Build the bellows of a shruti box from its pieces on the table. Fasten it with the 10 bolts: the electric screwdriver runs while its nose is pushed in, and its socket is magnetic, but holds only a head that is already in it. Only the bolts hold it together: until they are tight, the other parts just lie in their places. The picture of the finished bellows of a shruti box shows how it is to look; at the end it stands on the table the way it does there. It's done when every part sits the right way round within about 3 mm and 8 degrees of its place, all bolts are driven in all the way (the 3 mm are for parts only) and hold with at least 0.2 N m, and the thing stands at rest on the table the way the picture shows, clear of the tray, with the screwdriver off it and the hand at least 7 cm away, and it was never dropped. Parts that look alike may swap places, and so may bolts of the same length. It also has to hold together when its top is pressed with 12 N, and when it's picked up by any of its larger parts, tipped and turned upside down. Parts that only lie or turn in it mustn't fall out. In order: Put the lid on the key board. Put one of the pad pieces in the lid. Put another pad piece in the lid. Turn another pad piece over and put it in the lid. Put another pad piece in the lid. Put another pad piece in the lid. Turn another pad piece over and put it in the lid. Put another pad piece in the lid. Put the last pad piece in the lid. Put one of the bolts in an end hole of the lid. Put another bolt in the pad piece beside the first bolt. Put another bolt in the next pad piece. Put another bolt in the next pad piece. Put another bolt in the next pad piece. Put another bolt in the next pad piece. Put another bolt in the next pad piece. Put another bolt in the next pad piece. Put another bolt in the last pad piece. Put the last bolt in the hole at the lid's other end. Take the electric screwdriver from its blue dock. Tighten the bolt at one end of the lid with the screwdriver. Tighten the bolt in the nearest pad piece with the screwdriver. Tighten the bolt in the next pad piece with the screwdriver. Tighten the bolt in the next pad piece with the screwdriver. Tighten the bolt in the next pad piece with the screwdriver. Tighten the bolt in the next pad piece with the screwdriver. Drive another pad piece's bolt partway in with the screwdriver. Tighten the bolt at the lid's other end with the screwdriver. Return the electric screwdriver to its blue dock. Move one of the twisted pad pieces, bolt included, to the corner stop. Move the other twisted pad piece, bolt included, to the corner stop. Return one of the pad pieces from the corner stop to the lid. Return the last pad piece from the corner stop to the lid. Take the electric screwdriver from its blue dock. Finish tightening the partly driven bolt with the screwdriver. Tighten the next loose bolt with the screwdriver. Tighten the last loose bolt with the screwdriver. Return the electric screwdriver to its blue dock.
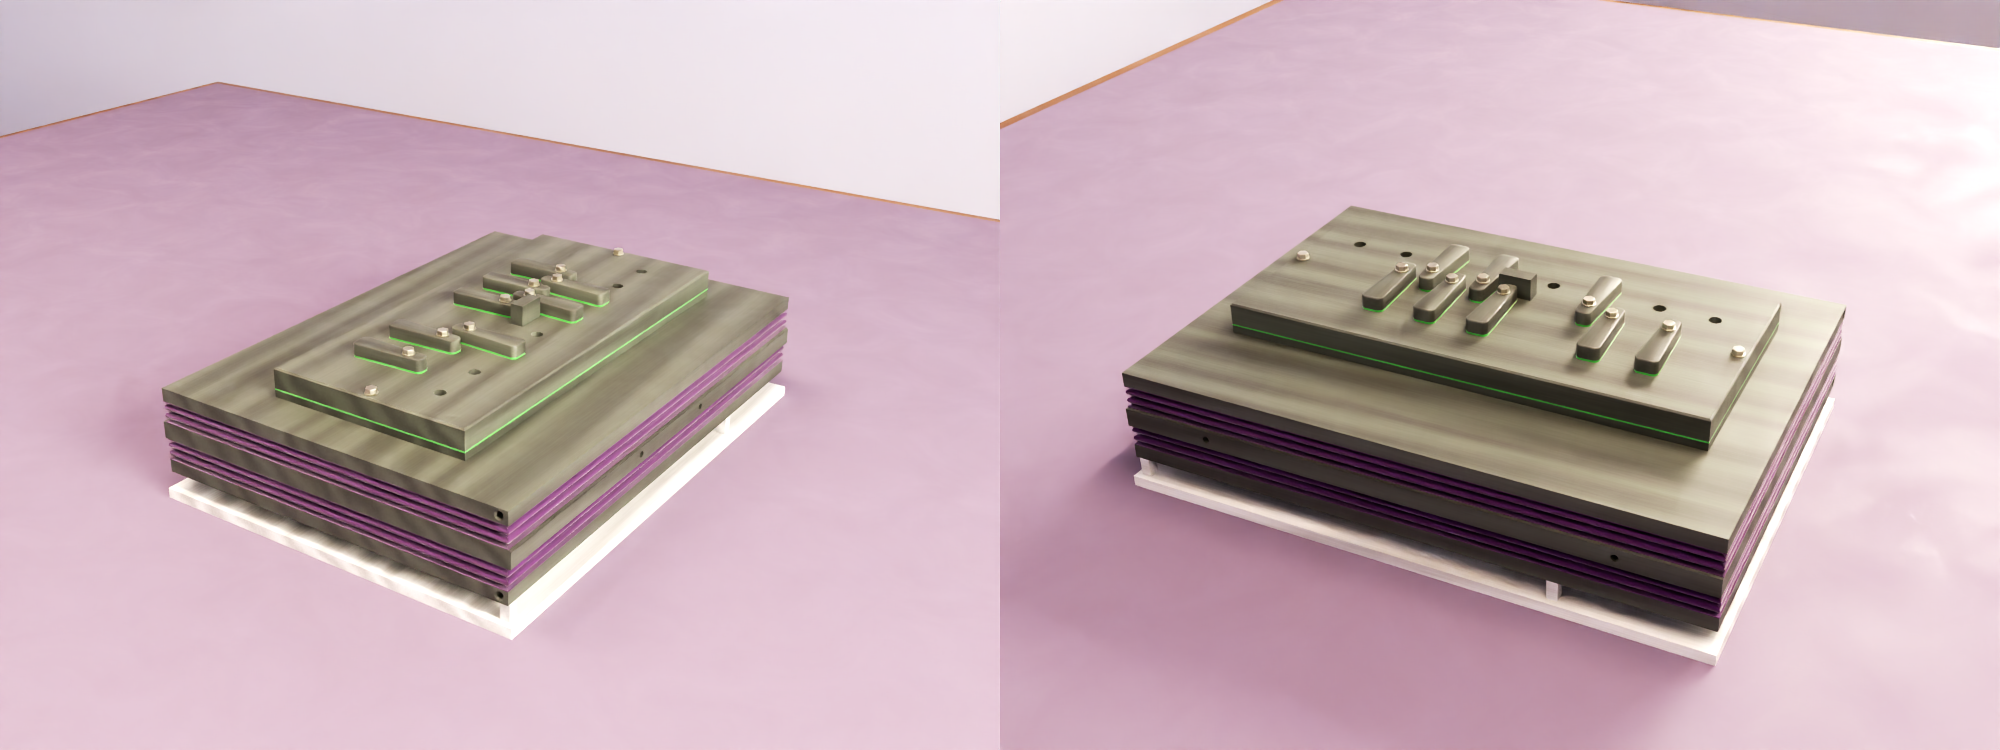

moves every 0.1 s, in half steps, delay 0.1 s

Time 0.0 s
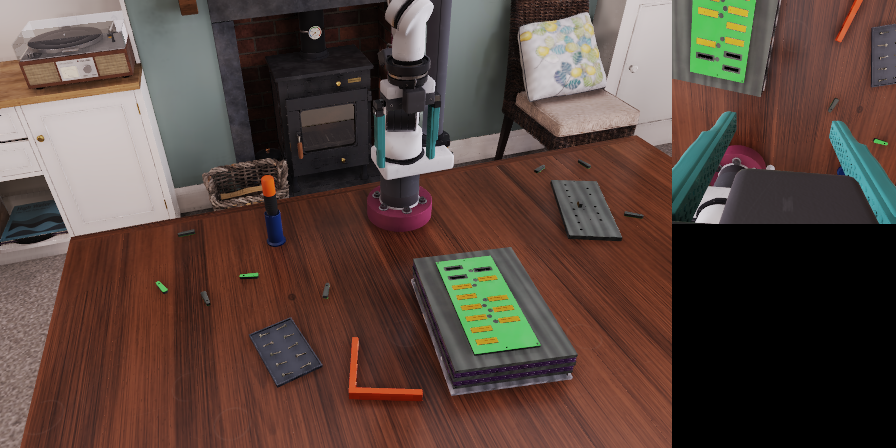C536 R526624459501600500403501476080

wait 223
R506502501
R517506503500500500496
R533512507500502500500
R552520512500504502492
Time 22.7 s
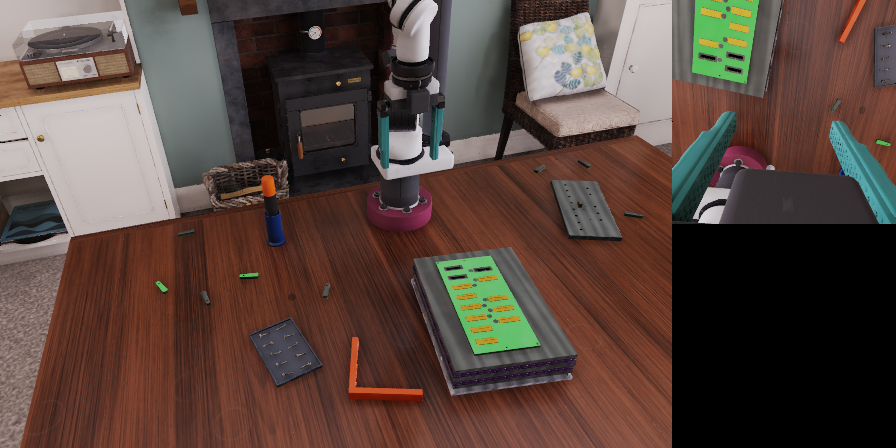C536 R531626460500600500403500477072

R571526517502506502500
R586530519502506500497
R593534524500506500500
R593532528500506500496
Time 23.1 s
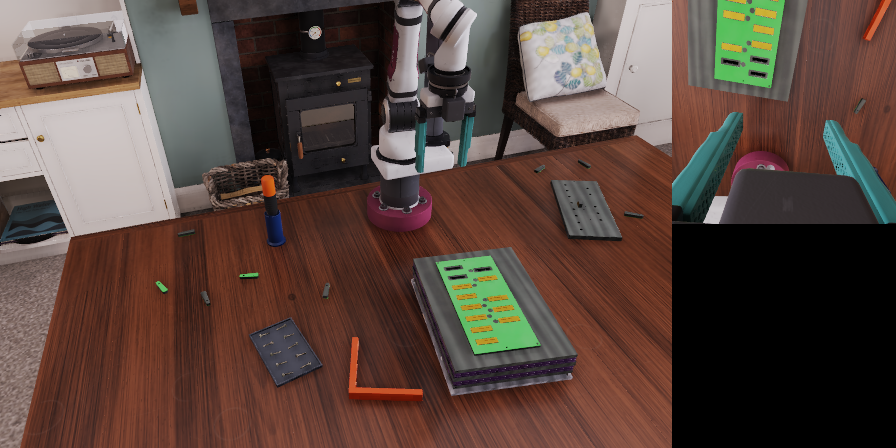C536 R547632464498600501402498481069

R594532532500506498500
R597534536500506498497
R595536538500506498500
R589536541500506498496
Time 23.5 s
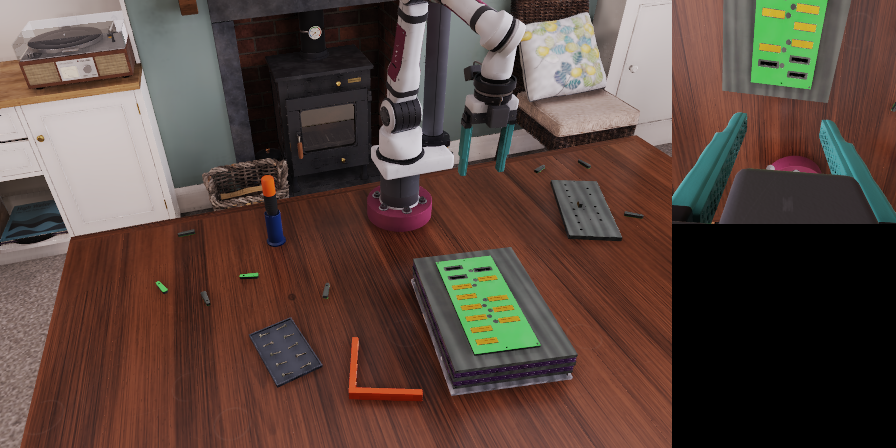C536 R567639472497600500401497485062

R584538544502506498500
R584540546501506496497
R586540547499506496500
R587538553500508498497
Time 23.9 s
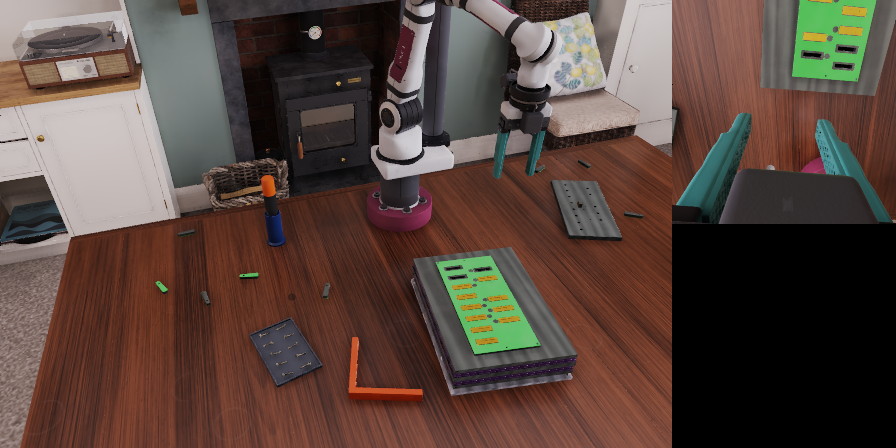C536 R585648481497600500401497490055

R585538554502508498500
R583540554501506496496
R581542554499506496500
R580544556499508496497
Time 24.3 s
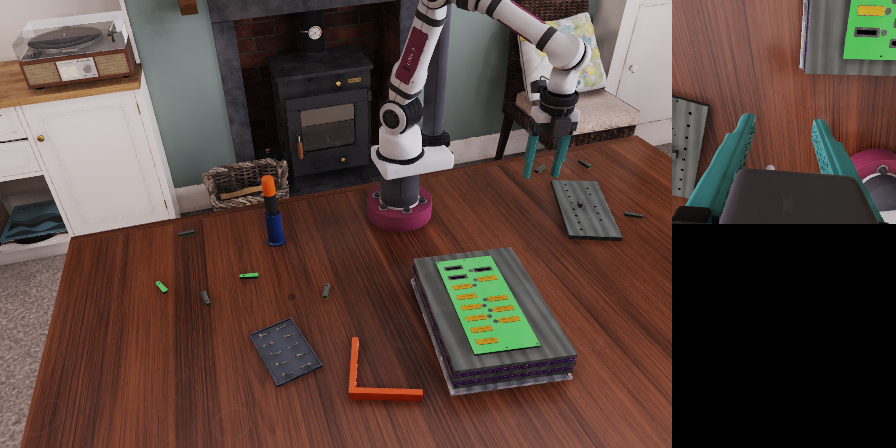C536 R605658495497600499400497496045

R576548557501508496500
R574552559501506496497
R572552562501506496500
R573550566501508496497
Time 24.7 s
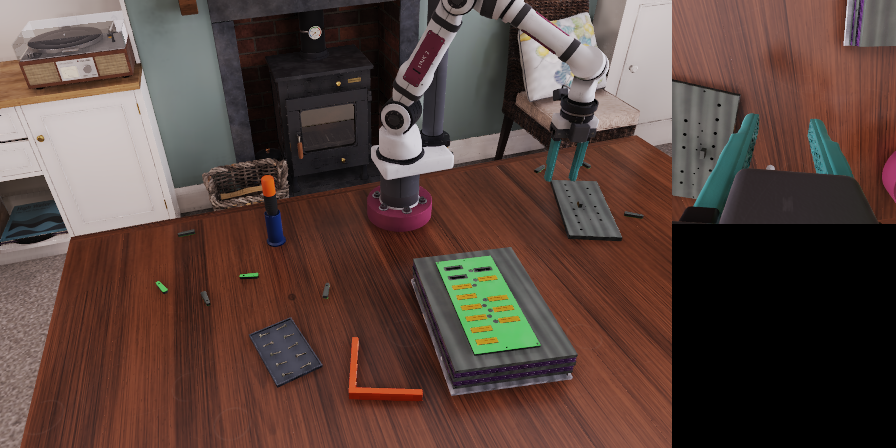C536 R619668506497600499400497501042

R571550568501508496500
R566554571501506496497
R562556571501506496500
R557554570501508496497
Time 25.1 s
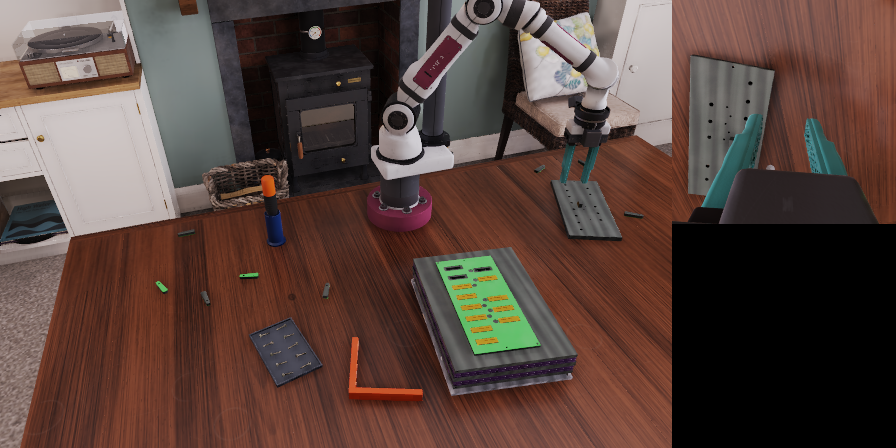C536 R633679521498600499400498506036

R557554568501508496500
R557556566501508496500
R550556563503508495500
R543554558503506495497
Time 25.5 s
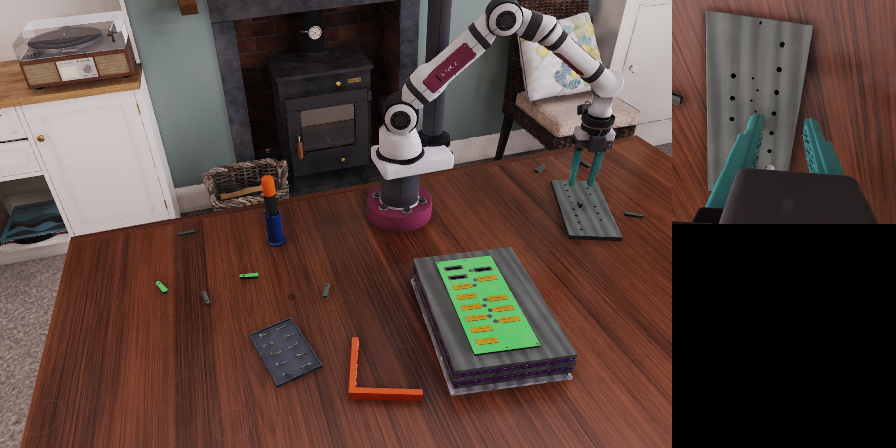C536 R644691536499600499401499512033

R531548546502504498500
R521538529502502498500
R512528514502502498500
R505518507
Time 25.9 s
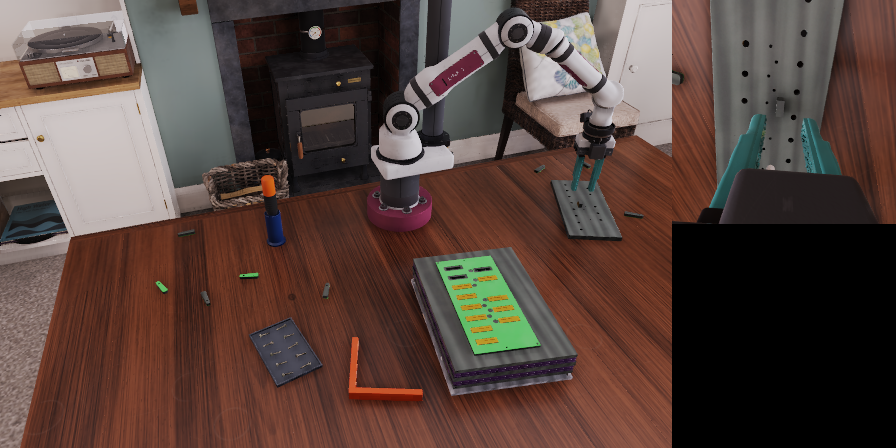C536 R649700543499600500401499515030

hold
R500502500
hold
hold
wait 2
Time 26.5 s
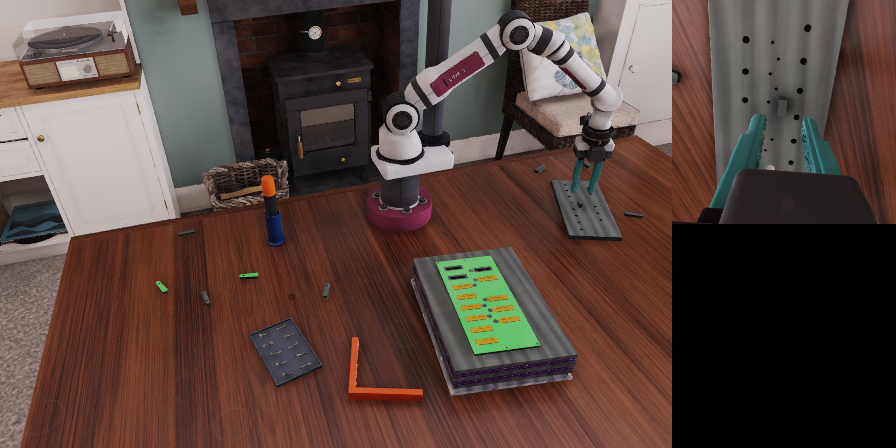C536 R649701543500600500401500515030

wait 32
R500500500500500500503
R502504500
R502508498500500500494
R501514496
R501522496500498500490
R501526496
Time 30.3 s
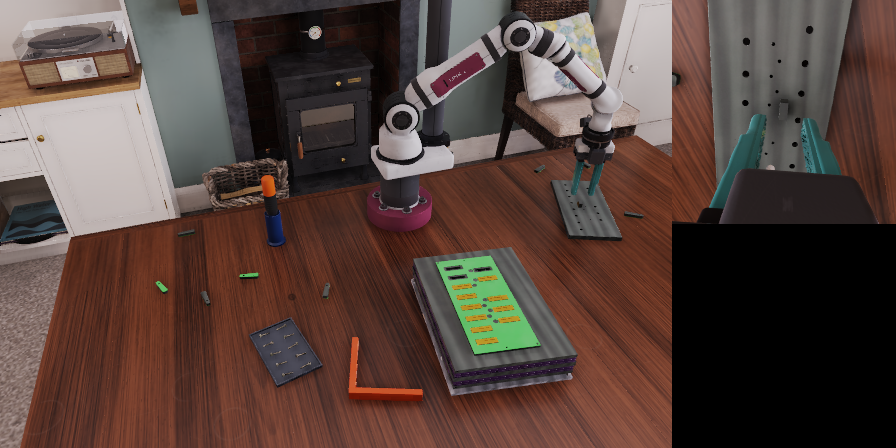C536 R650703542500600500401500514030

R499528496500500498500
R499524496
R500518498
R500512500
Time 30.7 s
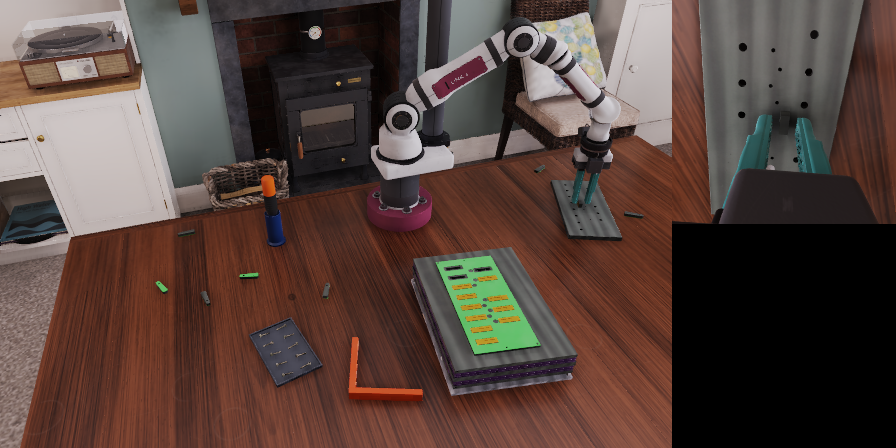C536 R650709542500600500401500514020

R500508502
R500504502
hold
hold
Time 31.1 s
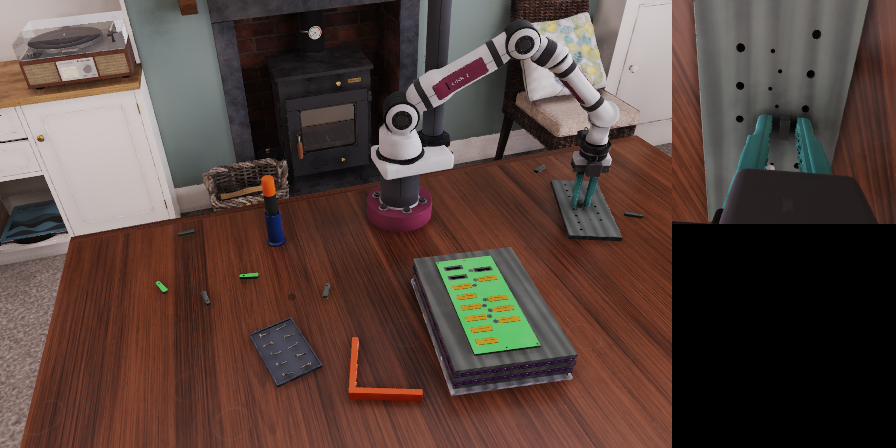C536 R650710542500600500401500514020

R500500500500500500480
hold
hold
hold
hold
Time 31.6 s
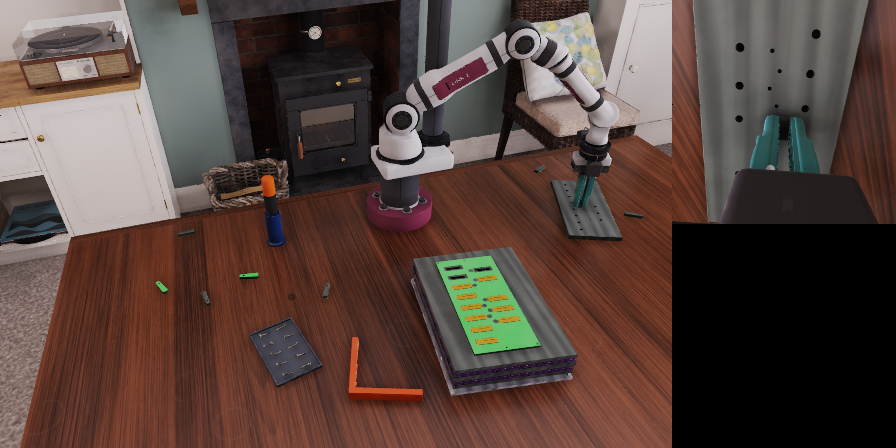C536 R650710542500600500401500514007

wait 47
R500496500
R500490500
R500480498
R497468496
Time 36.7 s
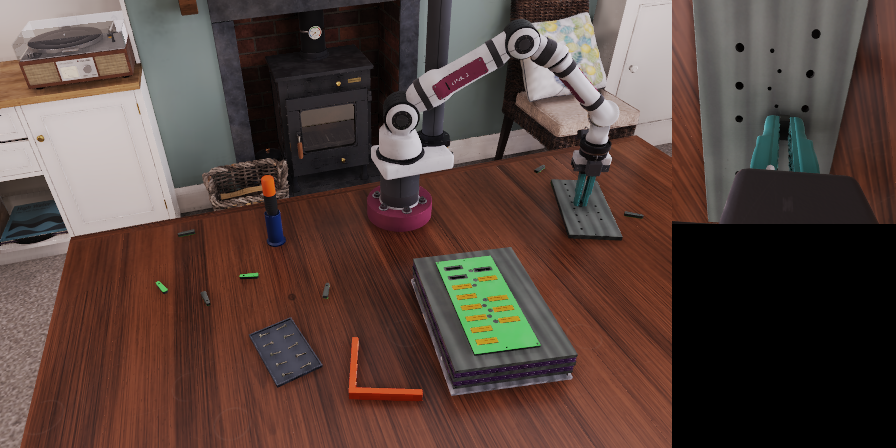C536 R650709542500600500401500514007

R492458489
R488450478500498500500
R484448462500496500500
R477454445500496502500
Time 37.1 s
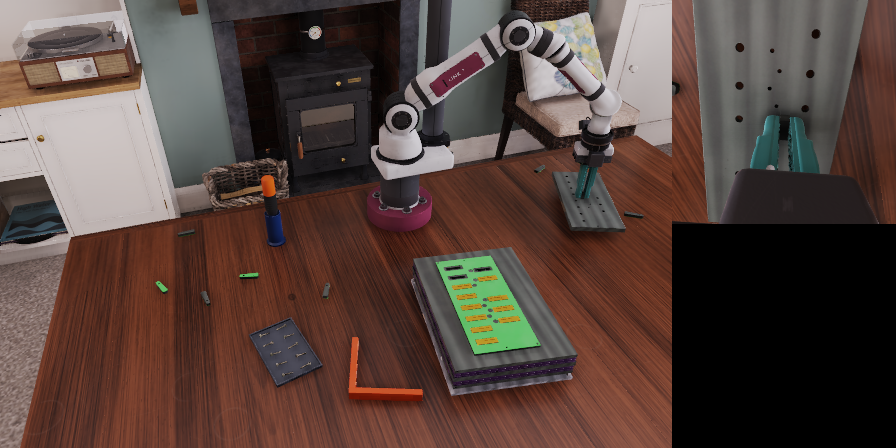C536 R648700538501600500401501513007

R471460432498496502500
R463462421498494502500
R456464414498494500500
R450466415498494500500
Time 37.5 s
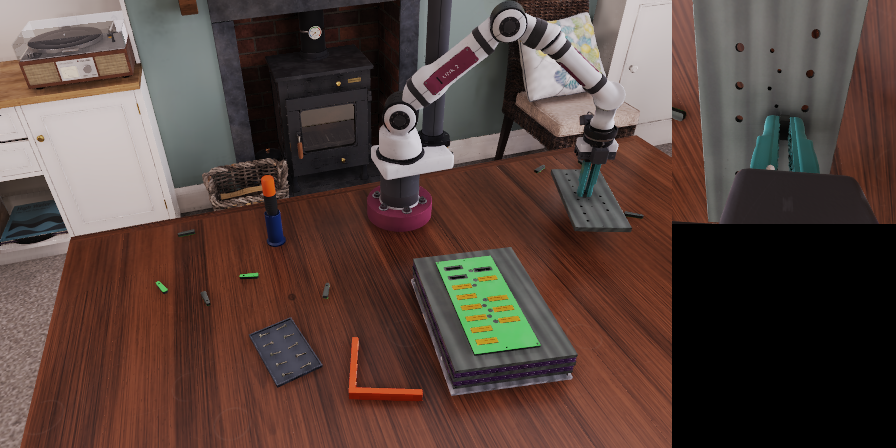C536 R641691523501600501400500509007

R444468416498494502500
R442472416498494502500
R441476418498494502500
R437476419498494502500
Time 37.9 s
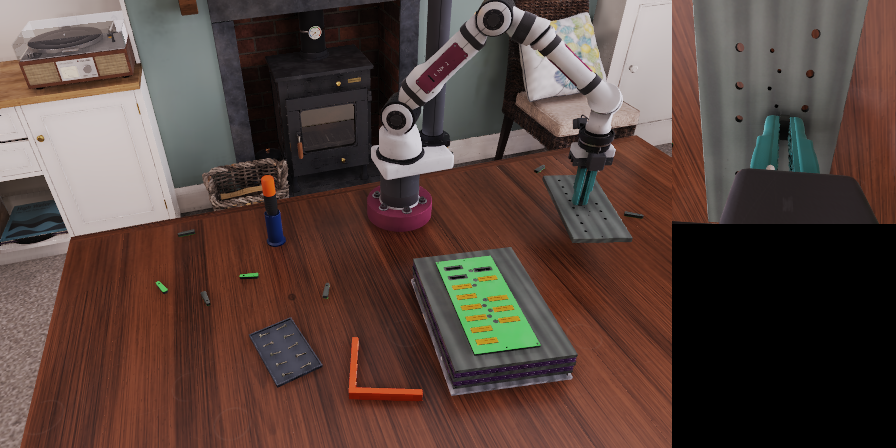C536 R629684505501600501400501504007

R435478421500492502500
R435480421498492502500
R435486423498494502500
R432490428498494502500
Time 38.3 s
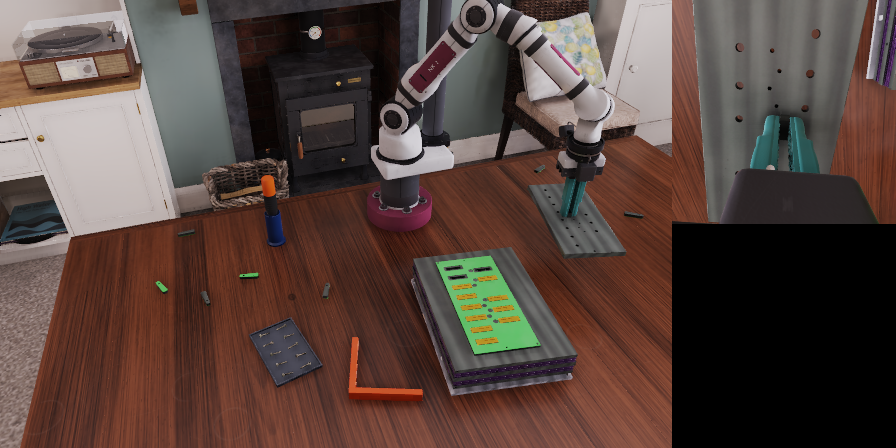C536 R615680488501600501400501498007

R428494430498494500500
R426496430498494500500
R424498431498492502500
R426502430498492502500
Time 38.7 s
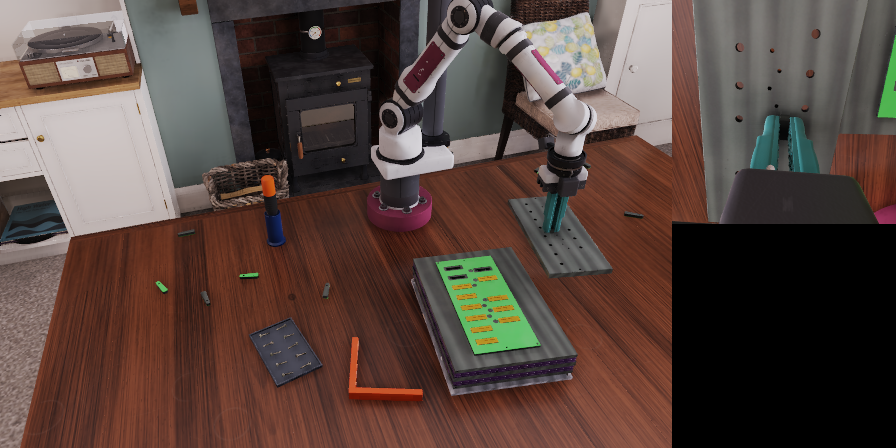C536 R600679473501600501400501493007

R433508435500494502500
R439514445500496502500
R451518457498496502500
R465518469498496500500
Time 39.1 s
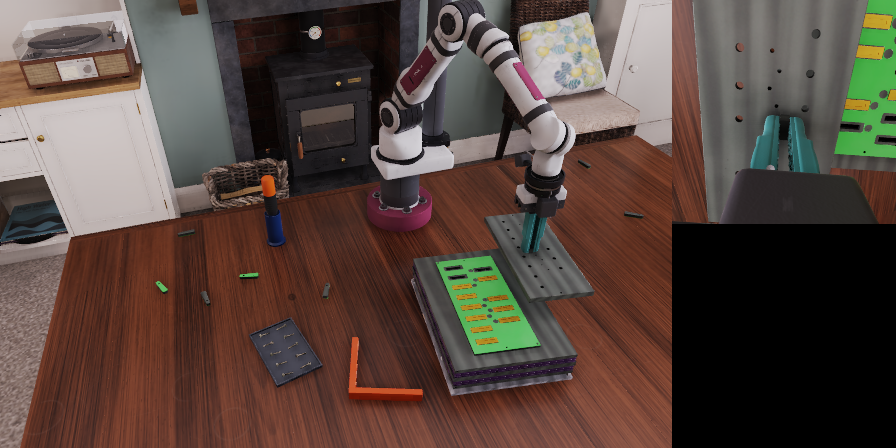C536 R586681460500600501401501489007

R479516483498498500500
R491512493
R498506498
R500502500
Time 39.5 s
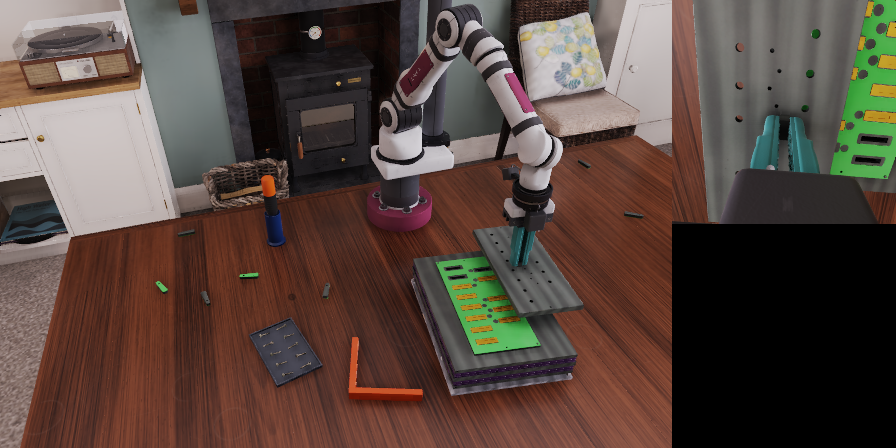C536 R583684457500600500401500487007

hold
hold
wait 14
R495500497
R491500493
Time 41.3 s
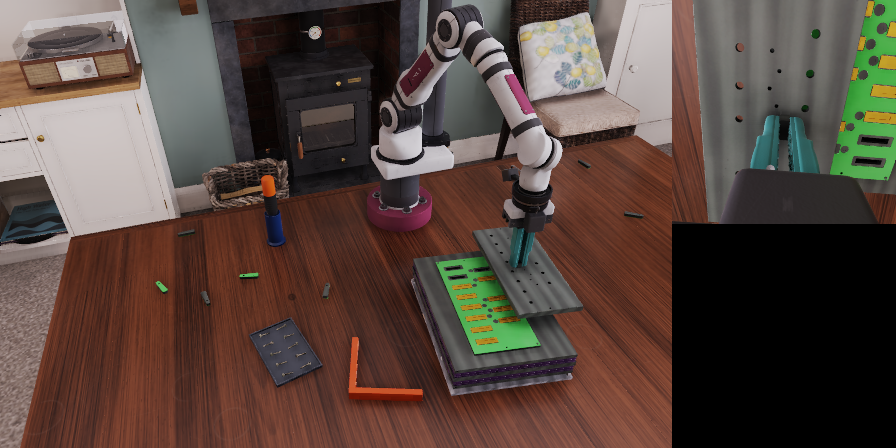C536 R582685456500600500401500488007

R482500489
R471500484
R462502478
R453504473
